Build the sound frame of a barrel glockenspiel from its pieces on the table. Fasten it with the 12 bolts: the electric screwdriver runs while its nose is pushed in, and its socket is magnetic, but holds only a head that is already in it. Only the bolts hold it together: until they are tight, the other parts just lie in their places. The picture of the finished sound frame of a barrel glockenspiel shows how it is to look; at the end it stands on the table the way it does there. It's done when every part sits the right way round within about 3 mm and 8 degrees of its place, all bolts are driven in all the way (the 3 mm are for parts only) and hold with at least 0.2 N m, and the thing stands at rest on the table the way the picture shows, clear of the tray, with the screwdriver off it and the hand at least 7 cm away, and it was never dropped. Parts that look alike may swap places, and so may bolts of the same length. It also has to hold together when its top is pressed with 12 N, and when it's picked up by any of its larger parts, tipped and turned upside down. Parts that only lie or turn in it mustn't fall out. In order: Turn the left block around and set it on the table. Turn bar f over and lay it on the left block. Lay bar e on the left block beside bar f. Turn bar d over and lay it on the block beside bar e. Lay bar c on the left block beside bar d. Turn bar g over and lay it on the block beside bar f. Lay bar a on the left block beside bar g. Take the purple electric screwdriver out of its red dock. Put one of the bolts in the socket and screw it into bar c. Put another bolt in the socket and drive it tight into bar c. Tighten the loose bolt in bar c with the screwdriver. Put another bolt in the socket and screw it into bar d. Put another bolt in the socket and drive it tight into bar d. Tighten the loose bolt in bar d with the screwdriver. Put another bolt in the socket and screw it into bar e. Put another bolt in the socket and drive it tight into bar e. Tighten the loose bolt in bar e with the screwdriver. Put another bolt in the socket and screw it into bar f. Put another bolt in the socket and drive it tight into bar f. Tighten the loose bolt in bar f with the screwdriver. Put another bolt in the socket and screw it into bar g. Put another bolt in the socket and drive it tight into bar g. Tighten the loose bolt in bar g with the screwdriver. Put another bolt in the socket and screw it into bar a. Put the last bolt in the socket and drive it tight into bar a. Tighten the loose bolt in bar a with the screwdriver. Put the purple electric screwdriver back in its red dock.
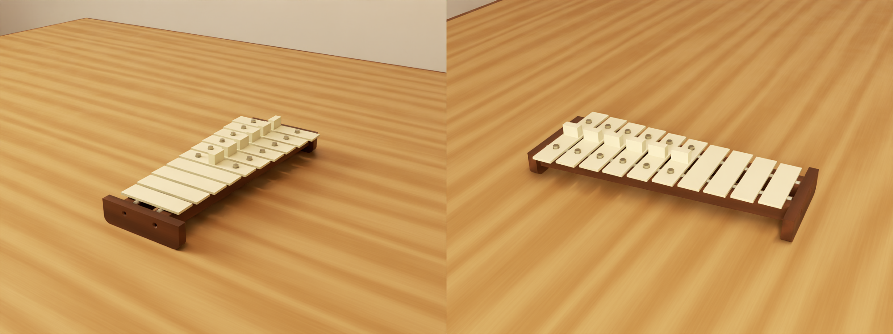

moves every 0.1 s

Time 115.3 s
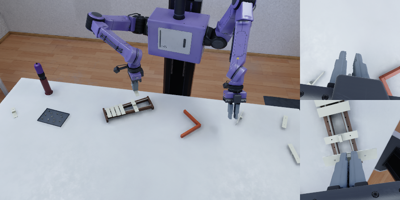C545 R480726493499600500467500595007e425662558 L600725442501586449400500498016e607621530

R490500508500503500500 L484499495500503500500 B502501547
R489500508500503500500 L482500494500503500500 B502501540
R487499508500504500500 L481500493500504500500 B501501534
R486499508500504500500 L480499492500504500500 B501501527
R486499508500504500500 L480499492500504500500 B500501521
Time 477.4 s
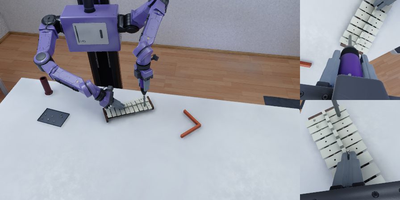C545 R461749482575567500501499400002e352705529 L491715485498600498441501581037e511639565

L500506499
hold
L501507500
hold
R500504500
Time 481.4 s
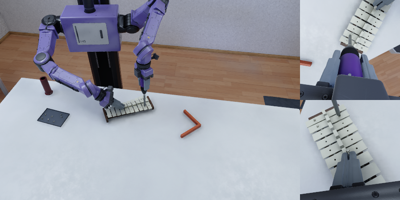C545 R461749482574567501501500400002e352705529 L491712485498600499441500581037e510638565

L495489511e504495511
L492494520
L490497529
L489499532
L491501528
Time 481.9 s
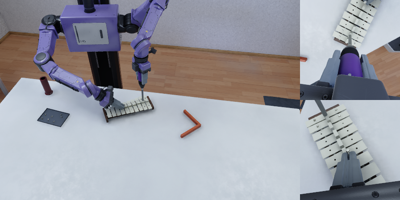C545 R461749482574567501501500400002e352705529 L488710494498600498441501581037e512635572

L493504520
L496507511
L499509505
L500508502
L500506500
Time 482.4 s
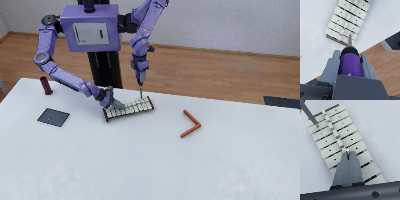C545 R461749482575567501501500400002e352705529 L486712499498600499441500581037e513634575

L499504500
L500503499
L501502499
L502501500
L502502502
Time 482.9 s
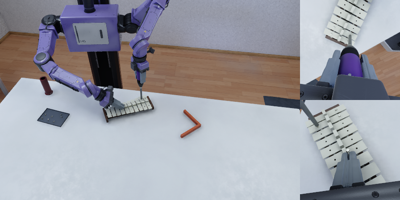C545 R461749482575567501501500400002e352705529 L486714499498600499441500581037e514635575

L500502503
L497502502
L496502499
L498502495
L501501495
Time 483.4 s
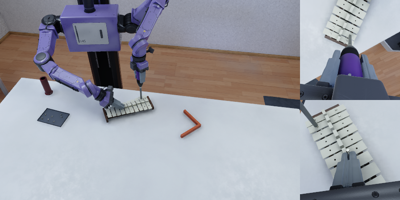C545 R461749482575567501501499400002e352705529 L486714500499600499441500581037e513634575

L503501496
L504501500
L502501502
L500501503
L498501501
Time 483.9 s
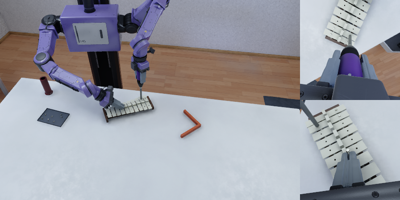C545 R461749482575567501501499400002e352705529 L486714499497600497441500581037e514635576

L498501499
L499501498e500502496
L501501498
L502501499
L502501500
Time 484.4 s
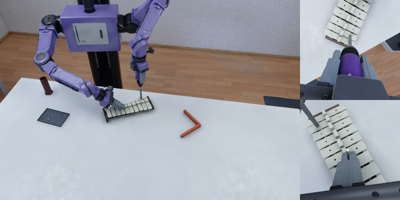C545 R461749482575567501501500400002e352705529 L486714499498600498441500581037e514635575

hold
hold
hold
hold
hold
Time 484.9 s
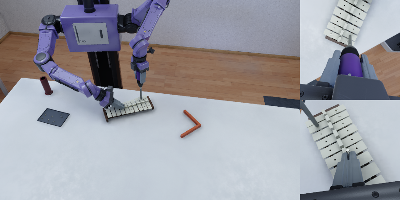C545 R461749482575567501501500400002e352705529 L486714499498600498441500581037e514635575

hold
hold
hold
hold
hold
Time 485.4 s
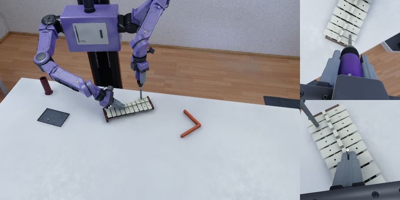C545 R461749482575567501501500400002e352705529 L486714499498600498441500581037e514635575

hold
hold
hold
hold
hold
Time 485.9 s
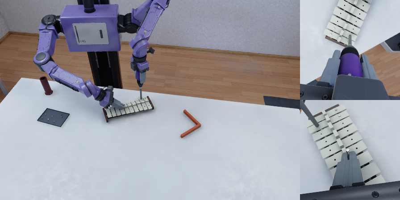C545 R461749482575567501501500400002e352705529 L486714499498600498441500581037e514635575

hold
hold
hold
L500503500
L501505500
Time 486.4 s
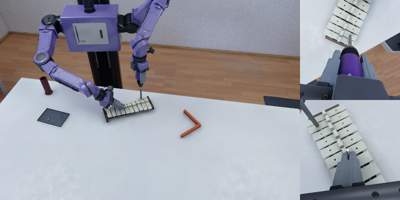C545 R461749482575567501501500400002e352705529 L486714499498600498441500581037e514635575

L501507500
L501509500
hold
L500508500
hold
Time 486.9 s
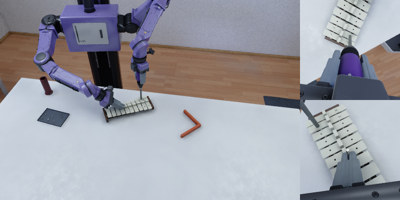C545 R461749482575567500501499400002e352705529 L486715499498600498441501581037e514635575

hold
L501505499
hold
hold
hold
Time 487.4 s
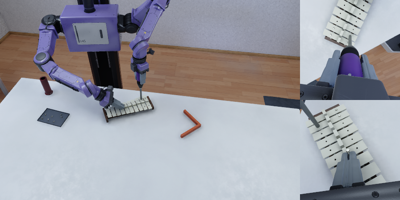C545 R461749482575567501501499400002e352705529 L486716499498600498441500581037e514635574

hold
hold
hold
hold
hold
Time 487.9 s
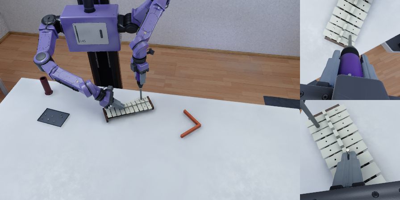C545 R461749482575567501501499400002e352705529 L486716499498600498441500581037e514635574

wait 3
L501503500
L501501500
L501499500
L501497500
hold
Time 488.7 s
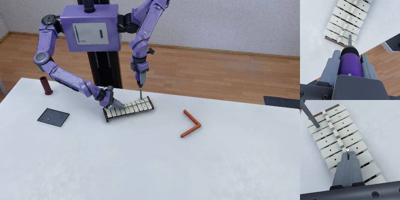C545 R461749482575567501501500400002e352705529 L486715499498600498441500581037e514635575

hold
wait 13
L500496500
L500492500
L494484496501499500500
R500503500 L486477490500497502500
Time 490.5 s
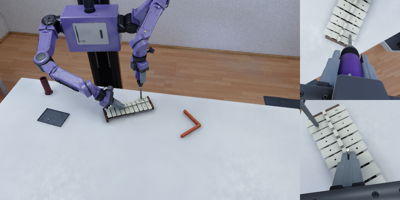C545 R461749482574567501501500400002e352705529 L486713499498600498441500581037e514635575

R499500500 L472474479500495504500
R497495499 L459474469500493506500
R486491496 L448475462500491507500
R473487493 L442474459500490508500e463501463
R460488491 L443476460500491507500
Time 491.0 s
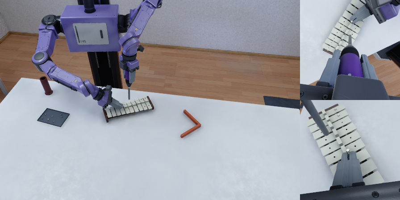C545 R458747480574567501501500400002e348703528 L470702487490600499433495574037e502632565

R455491491 L448479463500491507500
R464494492 L461490472500494506500
R478495495 L475500482500496504500
R492496498 L488505492
R499496499 L497505497
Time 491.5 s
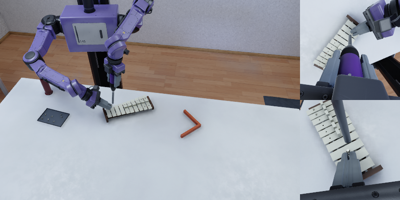C545 R445744477574567501501500400002e338702529 L454699476484599499428489569037e491635555

L500503500
R500498501 L500502501
hold
L500500500
L500500500
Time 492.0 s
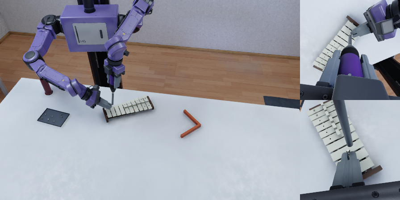C545 R445743477574567501501500400002e338702529 L454700476483599498428489568037e491635555

hold
hold
hold
hold
R500499500
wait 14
L499499501
L499499502
L497500503
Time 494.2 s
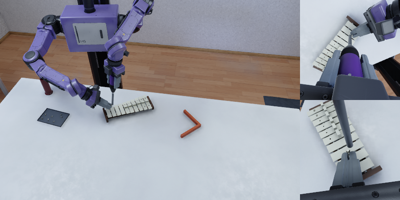C545 R445743477574567501501500400002e338702529 L454701476483599498428489568037e491635554

L496500504500499499500
L496501505
hold
L498501503
L499501502
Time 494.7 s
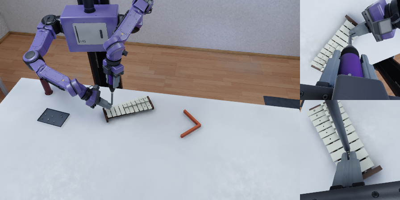C545 R445743477574567501501500400002e338702529 L453701477484599498427490568037e491635555

L499502501
L500502500
L501501501
L501500503
L500500503
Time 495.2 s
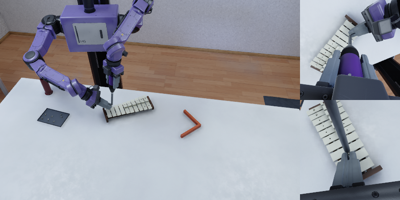C545 R445743477574567501501500400002e338702528 L453702477484599498427490568037e491635555

L496500502
R499498500 L495500500
L497500497
L500500497
L503500498
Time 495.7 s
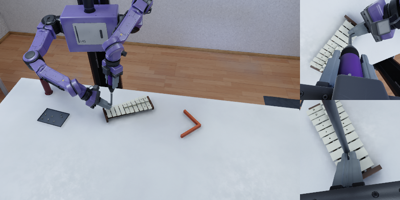C545 R444743477574568501501500400002e338702528 L452702477485599499427490568037e490635555

L504500501499500500500
L503500504
L500499504
L497498503
L497499501
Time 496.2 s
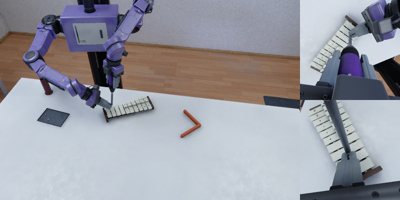C545 R445743477574567501502500400002e338702529 L453702478484599497427490568037e491634556

L498499498
hold
L500499500
L500499501499506500500
L499498502498514500500
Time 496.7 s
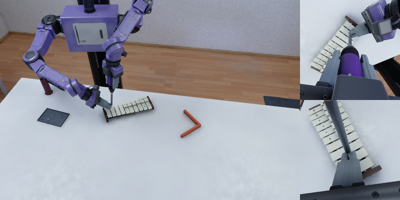C545 R445743477574567501501500400002e338702529 L452702477485599498428491569037e490635555

L499499501497525500500
L499499501496535500500
L500499501495541500500
L500499501494544500500e516514494
L500499501494545500500
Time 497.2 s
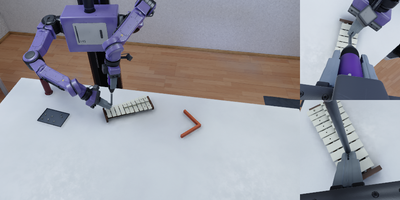C545 R445743477574567501501500400001e338702529 L452702477485599498468497595037e494638554

L500499501494545500500
L500499500495545500500
L500499500494544500500
L500499501495537500500
L500499501497526501500
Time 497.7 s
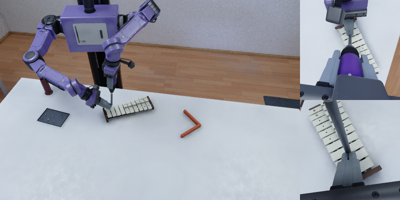C545 R445743477574567501501500400001e338702528 L452702477484599500530505595037e499643551

L500499501498514501500
hold
L500499501500502500500
R500499501
hold
hold
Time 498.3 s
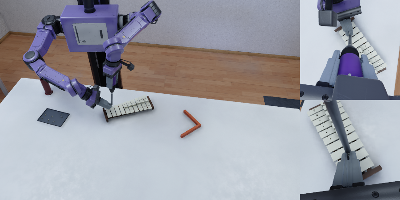C545 R445743477574567501501500400002e338702528 L452702477484599501542506591037e500644551

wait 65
R500500500500500500514
R500500500500500500507
hold
hold
hold
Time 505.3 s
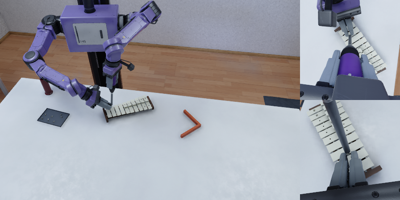C545 R445743477574567501501500400007e338702528 L452703477484599501542506591037e500644551

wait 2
R496499500499499500500
R491498500498499501500
R477498499492494504500 L501499502
R461499498484489508500 L503500504500499499500
R444502497476482513500 L514501512500496498500
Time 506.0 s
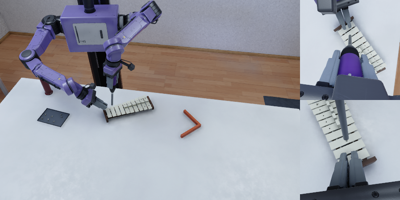C545 R436743477570571499509489401007e334700529 L453703478485599501541506591037e501644551

R433504497470476517500 L527501521501493495500
R427505497467471520500 L541503533501491493500e532493529
R425505497467469522500 L550504540501489492500
R423506498469467523500 L551507541501489492500
R422507498471466525500 L547509536501490493500
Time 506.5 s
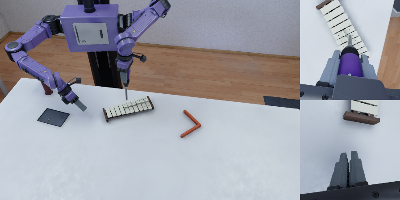C545 R406745475551585487554457428007e316691534 L470705491494600499529502596037e512642563

R422507499473465526500 L535512526501493495500
R422506498475464527500e466482522 L524514516
R423506498477463528500 L513514508e509507505
R424506497479463529500e472484523 L507510503
R425506497481463530500 L504506501
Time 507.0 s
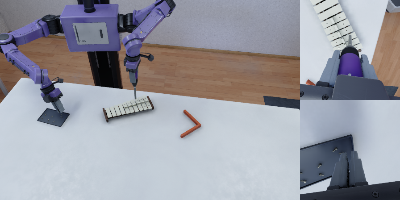C545 R374748473526593474593469482007e301684543 L478711497497600500524500597037e519643569

R427504496484464530500
R438508497488470526500 L501500501
R453512498492478520500 L500500501
R471515498496487512500
R485515499498494507500 L501500500
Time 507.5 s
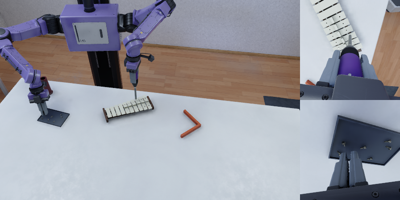C545 R354751472508594466598498519007e294679550 L479711497497600500524501597037e520643569

R494511500
hold
R500502501500500500500
hold
hold
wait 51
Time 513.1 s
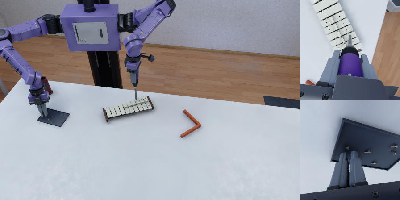C545 R353754472507594466598500520007e294680550 L479711497497600500524501597037e520643569

R500500500 L500499501500500499506
R500502500 L501499501
R500503500 L502499501
R500505500 L503499500
R500505500 L504500500
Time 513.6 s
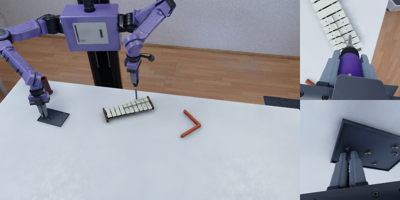C545 R353755472507594466598500520007e294680550 L479712497498600500524500597037e520643569

R500505500 L503501499
R499505500
R499504501 L500501500
R499503501 L500500500
R500502501 L501500500
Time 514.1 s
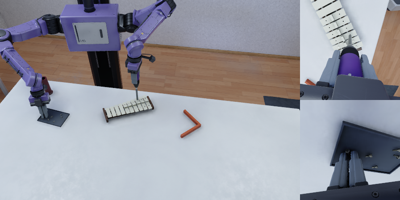C545 R353756472507594466598500520007e294681550 L480712496498600500524500597037e520644569

hold
L501499502
R500502501500499500503 L499499504
R500502501500499500503 L497499503
R500502501500500500497 L495499500501500500500
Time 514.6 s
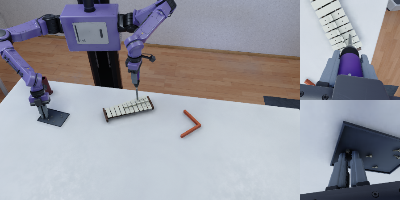C545 R353756472507594466598500521010e294681550 L480712497498600500524500597037e521644570

L496499496
R500502500500500500497 L499499495e498504496
L502499497
L504499500
L503499502
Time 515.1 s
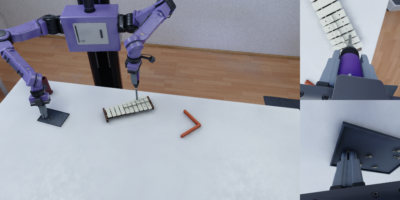C545 R353756472507594466598500521002e294682550 L480712496498600501524500597037e520645569

L501499503
R500502500501500500506 L498500502
hold
L498501499
R500502500500500500500
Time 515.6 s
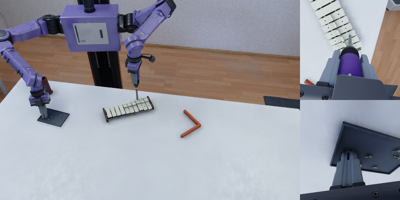C545 R353756472507594466598500521002e294681550 L480713497498600501524500597037e520645569

L500501499
hold
hold
hold
hold
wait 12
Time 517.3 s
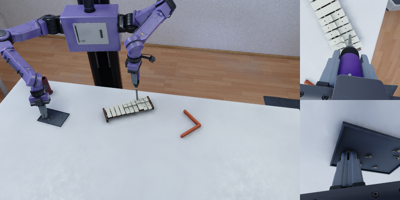C545 R353756472507594466598500521002e294682550 L480713497498600501524499597037e520645569

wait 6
R500501500500500500492 L500501499500500500492
R499499500
R499495500
R505488500501502498500 L499500499
R514480500502506495500
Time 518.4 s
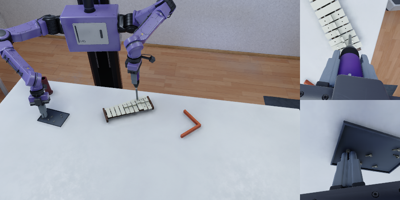C545 R353755472507594466598500520002e294681550 L480713497498600502524499597037e520645569

R531480501505513489500 L499500499499500501500
R549485503508521482500 L499500498
R563490505511527477500 L499499497
R572493506513530475500e523513478 L499499497
R575494507515531475500 L500498499
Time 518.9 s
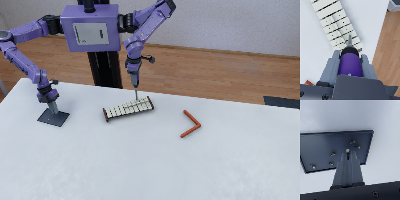C545 R372749473521594473596476490002e300681544 L480713496497600501524500597037e520645568

R576495508517531475500 L501498501
R576494507519531475500 L502499503
R577494505521531476500
R576493503522531477500
R576493503524530478500
